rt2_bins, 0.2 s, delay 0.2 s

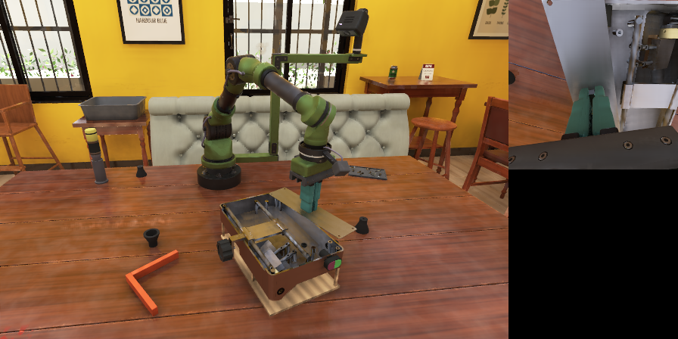R 482 204 164, -1 0 -100, 49 -87 0, 7. Camera 1075 -6 535, -90 12 -42, 13 99 1

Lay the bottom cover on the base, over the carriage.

0 134 125 125 128 128 118 254
